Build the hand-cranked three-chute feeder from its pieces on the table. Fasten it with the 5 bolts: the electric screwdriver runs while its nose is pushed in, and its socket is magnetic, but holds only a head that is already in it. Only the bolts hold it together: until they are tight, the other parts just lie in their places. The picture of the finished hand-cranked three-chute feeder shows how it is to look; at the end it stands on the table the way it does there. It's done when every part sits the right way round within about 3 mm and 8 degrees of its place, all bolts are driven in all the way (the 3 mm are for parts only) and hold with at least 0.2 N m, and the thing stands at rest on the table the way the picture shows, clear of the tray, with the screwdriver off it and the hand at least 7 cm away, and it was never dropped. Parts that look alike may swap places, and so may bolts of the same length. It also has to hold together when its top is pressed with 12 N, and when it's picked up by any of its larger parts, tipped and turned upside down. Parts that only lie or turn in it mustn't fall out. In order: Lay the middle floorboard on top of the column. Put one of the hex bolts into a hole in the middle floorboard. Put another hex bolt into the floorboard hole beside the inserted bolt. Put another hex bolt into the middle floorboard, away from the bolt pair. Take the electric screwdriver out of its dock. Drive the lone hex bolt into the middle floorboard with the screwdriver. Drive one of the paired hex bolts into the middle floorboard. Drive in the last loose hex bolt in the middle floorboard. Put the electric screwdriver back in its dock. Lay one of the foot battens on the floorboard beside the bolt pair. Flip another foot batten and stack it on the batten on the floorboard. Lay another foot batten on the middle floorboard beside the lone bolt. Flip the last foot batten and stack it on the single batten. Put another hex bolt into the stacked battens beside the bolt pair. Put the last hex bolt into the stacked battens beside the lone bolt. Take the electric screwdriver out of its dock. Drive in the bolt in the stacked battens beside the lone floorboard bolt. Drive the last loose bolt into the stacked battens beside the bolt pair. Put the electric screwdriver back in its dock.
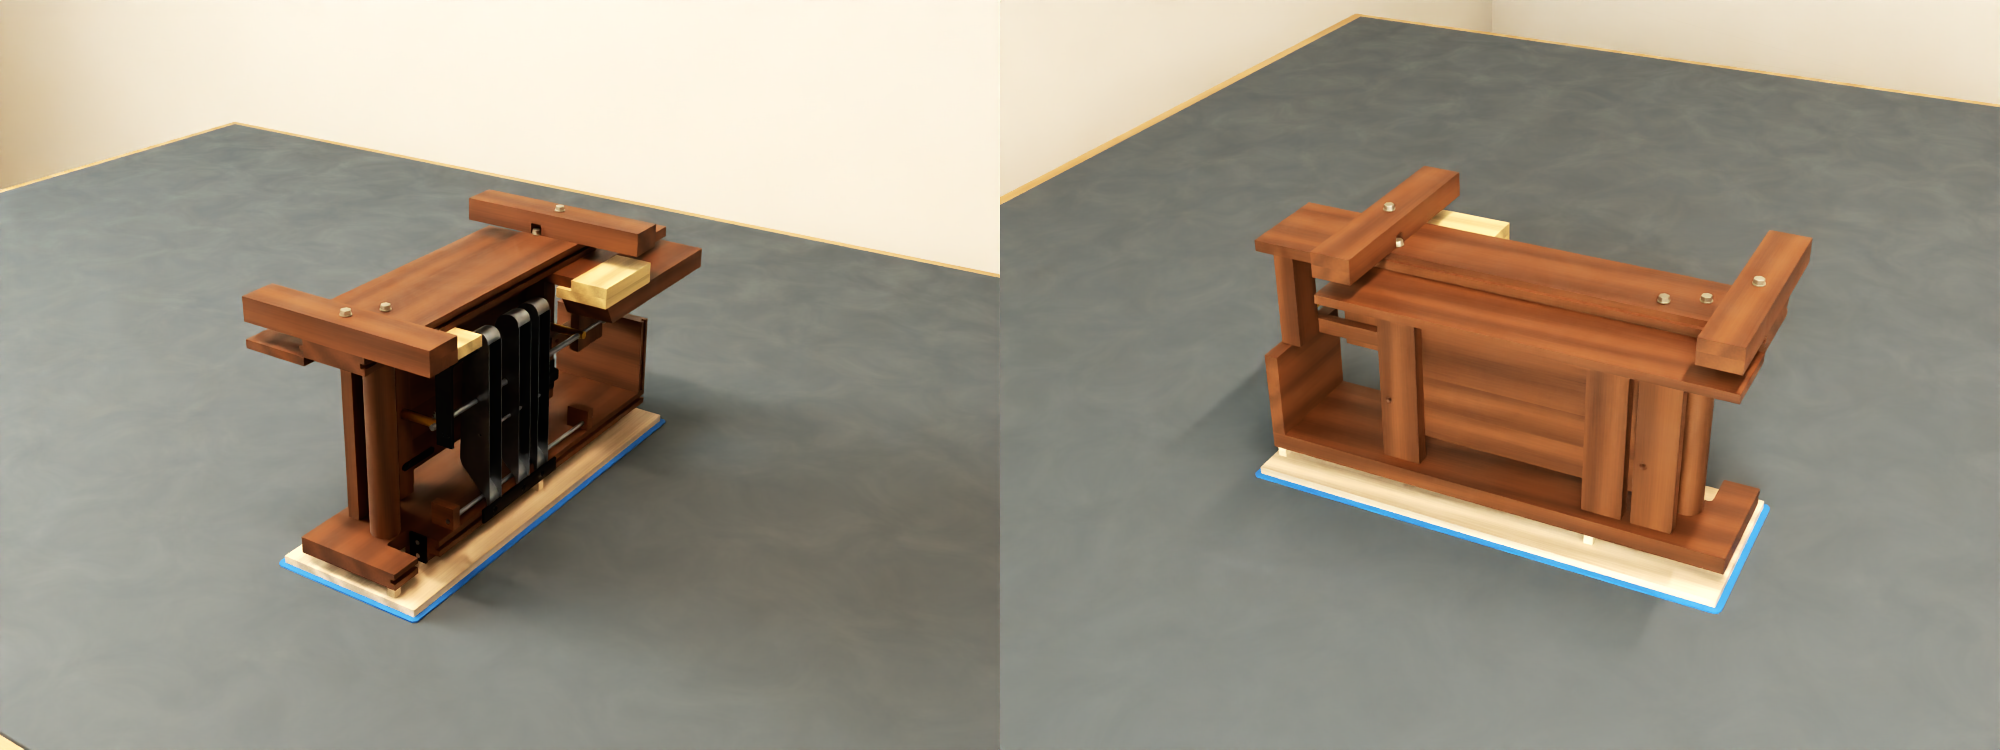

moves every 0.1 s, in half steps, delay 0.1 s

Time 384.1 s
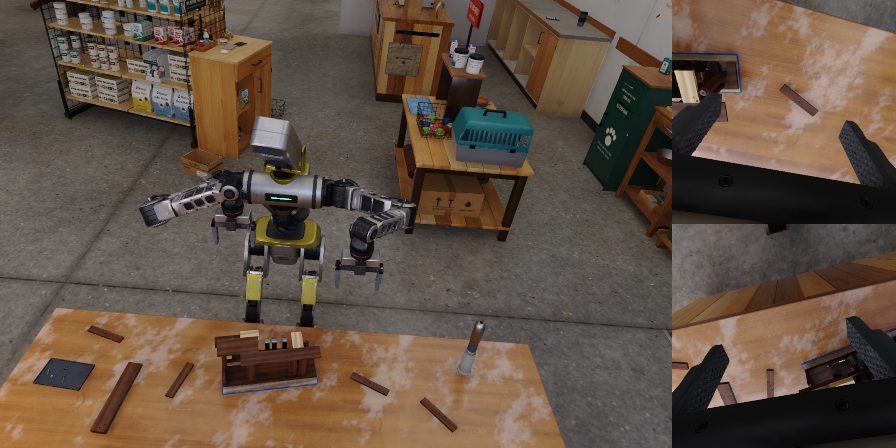C535 R431753574500600500600500498110e366730580 L532750527501600500600499498110e568718584

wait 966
B500500498
R496500501500502500500 L493500497500502500500 B500500491
R489500504500504500500 L482500491500504500500 B500500481
R480500510500506500500 L468500484500506500500 B500500470
R476500513500508500500 L460500482500508500500 B500500459
R476500513500510500500 L458500482500510500500 B500500450
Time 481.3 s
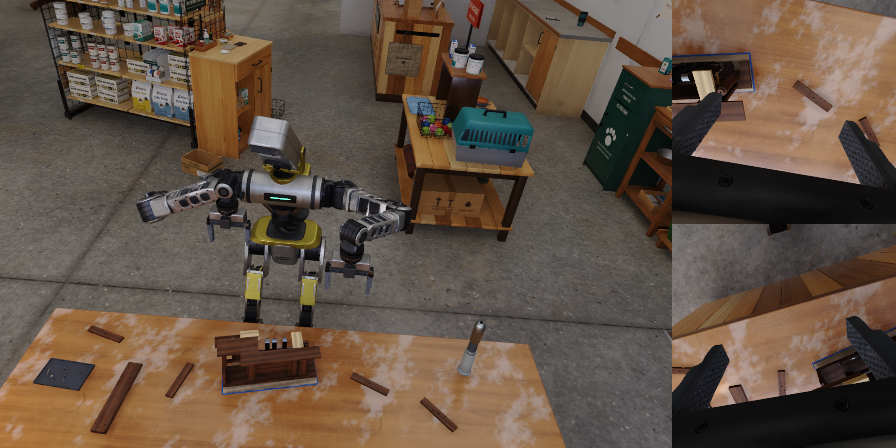C535 R425753577500600500599500490110e361730587 L522750522500600500600500490110e562717577

R478500513500510500500 L458500486500510500500 B500500442
R480500514500508500500 L461500489500508500500 B500500435
R483500516500506500500 L464500493500506500500 B500500429
R486500513500506500500 L471500496498506500500 B500500425
R490500510 L477500498498506500500 B500500422
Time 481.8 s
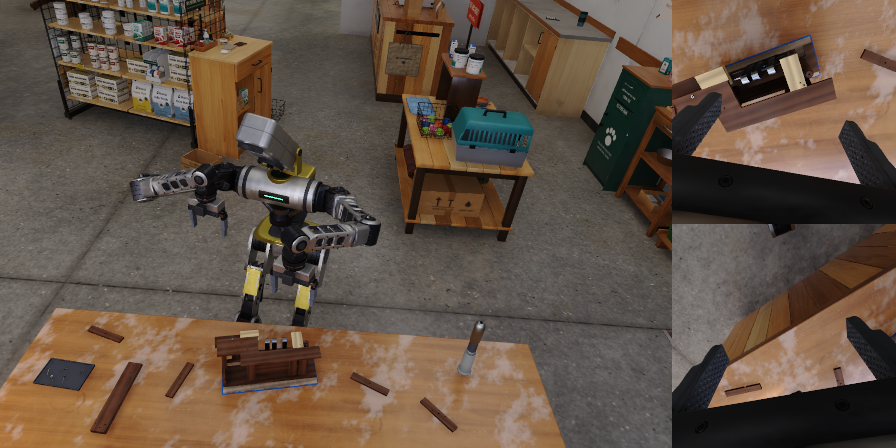C535 R402753595500600500590500457110e342731626 L475750511500600501590500457110e526716550

R493500507500504500500 L484500499 B500500421
R495500505 L488500500500502500500 B500500421
B500500423
R502500500 L502500500 B500500426
R505500495500498500500 L512500498500498500500 B500500431
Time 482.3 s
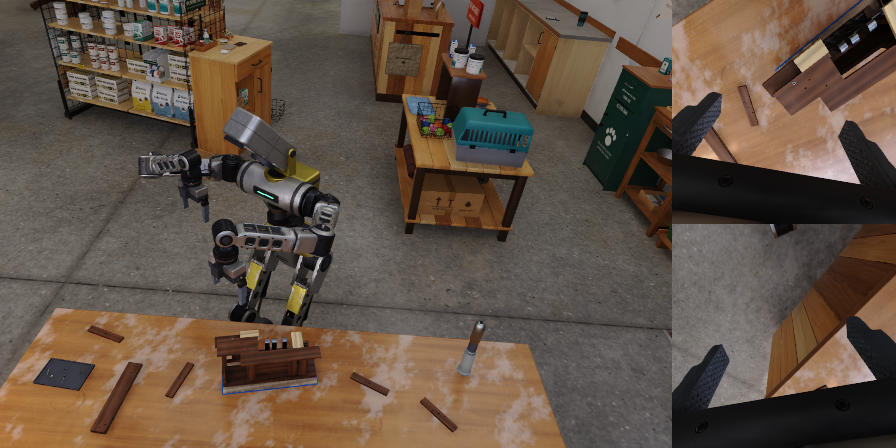C535 R388753615500600500574500433110e339731658 L434750514501600500574500433110e497716539

R506500491500496500500 L517500494500496500500 B500500437
R505500487500496500500 L523498493500494500500 B500500444
R505500483500494500500 L527500491498494500500 B500500453
R506500480500492500500 L532500487500494500500 B500500462
R507500476502492500500 L537500482500492500500 B500500473
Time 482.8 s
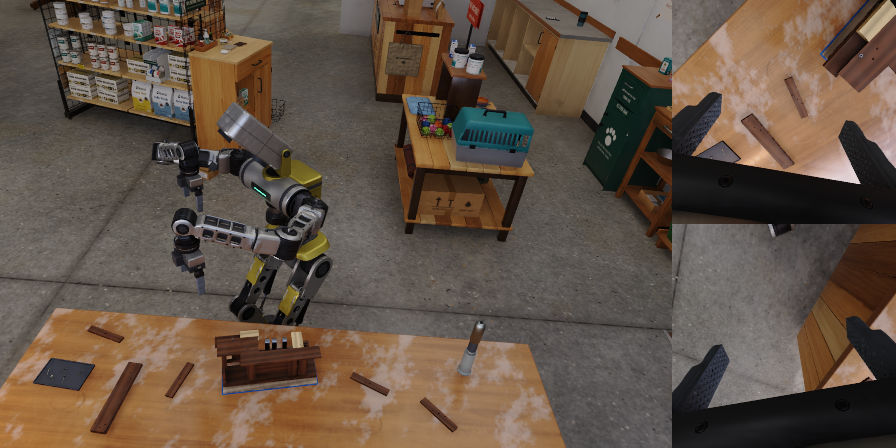C535 R382753631500600499560499420110e344731683 L408749523501600500560499420110e475717533

R507500474502492500500 L541500481500490500500 B500500483
R507498472500490500500 L543500481500490500500
R507498474498490500500 L542500483500492500500
R506500480500494500500 L534500485500494500500
R504500489500496500500 L519500492500496500500
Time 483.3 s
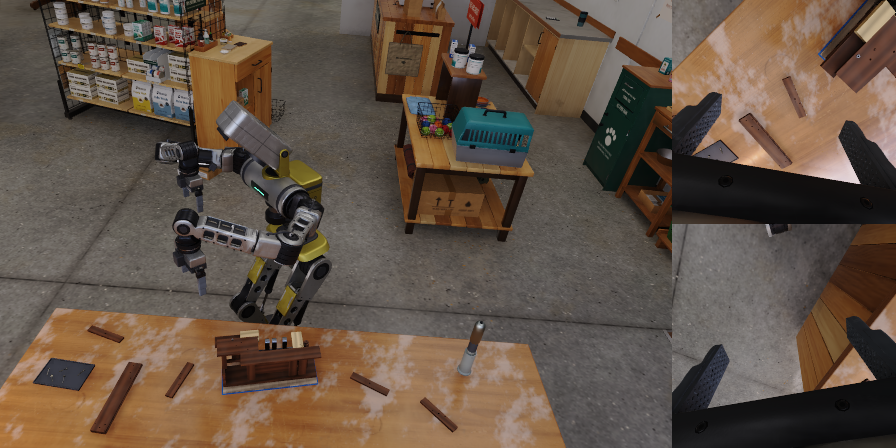C535 R383753628500600500562500422110e346731681 L412750521501600499562499422110e480718530

R501500494 L505500497
L502500500
hold
hold
hold
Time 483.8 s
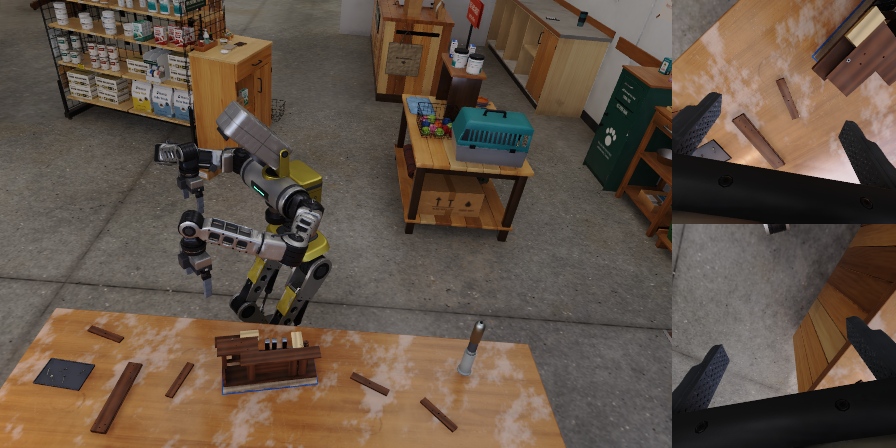C535 R383753627500600500563500423110e346731680 L414749520501600499563499423110e481718530

hold
L500500500
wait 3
B505500501
L502500500 B517500502
R499500496 L502502498 B533500503
R496502493 L501504494 B546500504
R496502493500498500500 L501504494500498500500 B553500505
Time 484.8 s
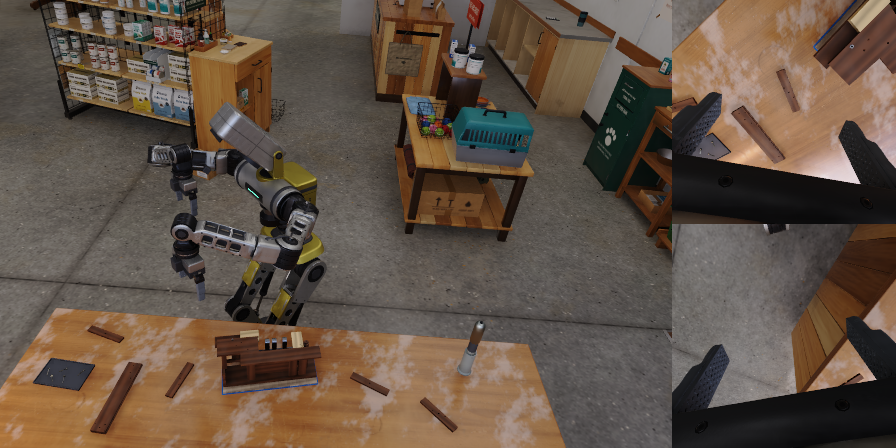C535 R374753618500600500564500423110e337730671 L406749512500600499564499423110e473719522

L504500497 B552500506
R502500500 B546501505
L502498502 B534501504
L500500502 B517500502
R503498505500500500500 L499498504 B504499503
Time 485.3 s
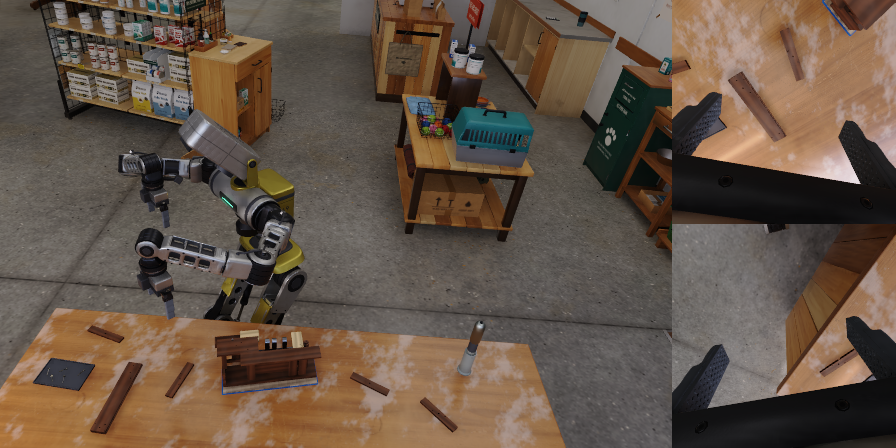C535 R358753602500600500566500425110e321731656 L392750496501600499566499425110e460719509

R503498505 L503496505500500500500 B498500509
R503500493500498500500 L514498497500498500500 B498500518
R506500480500494500500 L528502486500494500500 B499500528
R510500478500492500500 L536500487500492500500 B501500537
R510500480500492500500 L539500490500492500500 B501500545
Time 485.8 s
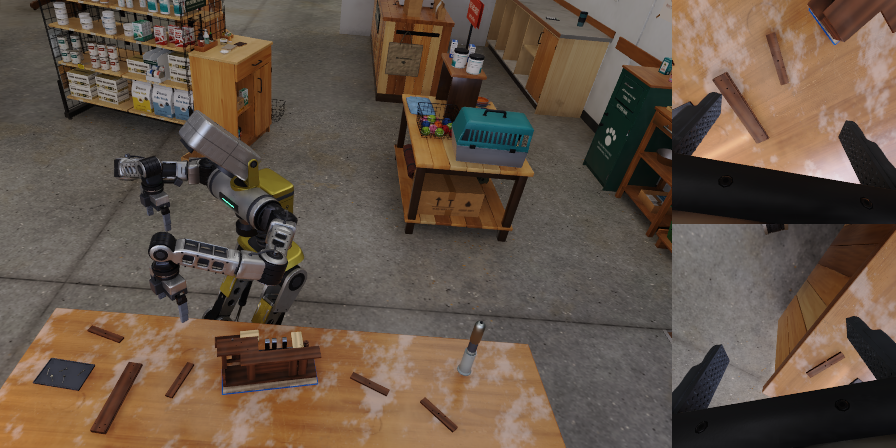C535 R362753596500600500573499431110e320731647 L405750493501600499573499431110e468719510

R510500478500492500500 L537500492500492500500 B501500552
R510500480500494500500 L536500495500494500500 B500500559
R511500484500494500500 L534498497500494500500 B500500566
R512500487500494500500 L533500500500494500500 B500500571
R512500487500494500500 L527500501500494500500 B500500575
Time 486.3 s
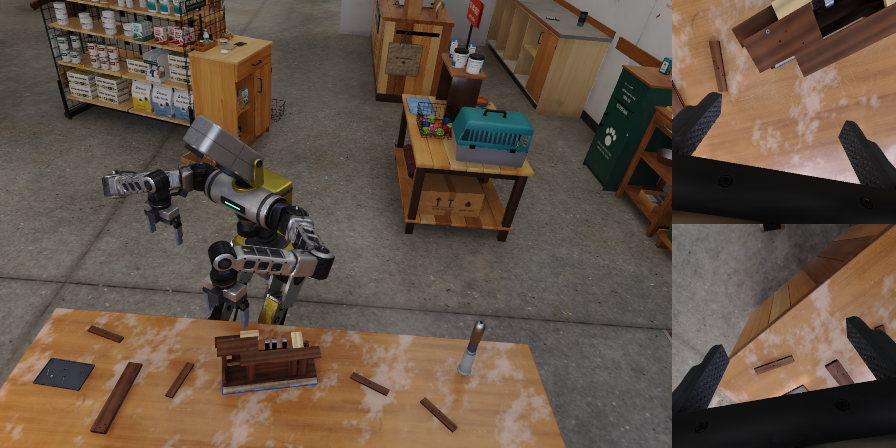C535 R377753573501600500590500457110e323730609 L450750490501600499591499458110e508721524

R510500490 L521500502 B500500578
R507500494498496500500 L517498503500496500500 B500500580
R505500495 L513498504 B500500581
R504500497500498500500 L509500502 B500500581
B500500580
